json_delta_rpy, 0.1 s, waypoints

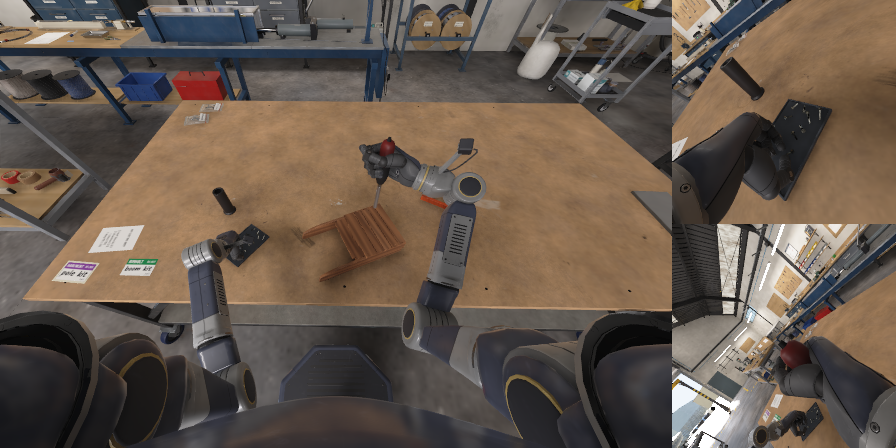R 500 -47 374, -23 97 4, 97 23 6, 0, tips 35 65 103, 20 38 68, 6 37 68, -9 32 64, -21 30 62. L 474 327 4, 3 -10 -99, -94 -34 0, 1, tips 17 -35 106, 18 -58 107, 7 -44 72, -10 -41 63, -22 -40 56. Base. Head 0 55. Camera 106 0 699, 57 0 -82, 0 -100 0

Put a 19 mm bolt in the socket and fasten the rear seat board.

{"right": {"position": {"x": -0.6, "y": -0.2, "z": 0.2}, "rotation": {"roll": -0.1, "pitch": -0.3, "yaw": -0.6}, "thumb": {"thumb_x": -0.9, "thumb_y": 8.6, "thumb_z": -6.2}, "index": {"index_x": 1.3, "index_y": 7.9, "index_z": -13.1}, "middle": {"middle_x": -1.1, "middle_y": 6.0, "middle_z": -13.0}, "ring": {"ring_x": -1.3, "ring_y": 9.0, "ring_z": -12.0}, "little": {"little_x": -0.1, "little_y": 9.0, "little_z": -14.7}}, "left": {"position": {"x": 0.0, "y": 0.0, "z": 10.0}, "grip": 0.00, "thumb": {"thumb_x": 0.1, "thumb_y": -1.2, "thumb_z": -0.9}, "index": {"index_x": 0.3, "index_y": 0.7, "index_z": -0.2}, "middle": {"middle_x": 0.0, "middle_y": 0.2, "middle_z": 2.6}, "ring": {"ring_x": 0.0, "ring_y": -0.1, "ring_z": 2.4}, "little": {"little_x": 0.3, "little_y": 0.2, "little_z": 3.5}}, "base": {"forward": 0.2, "left": -0.1, "turn_left": 0.0}, "head": {"pan": -0.3, "tilt": 0.2}}
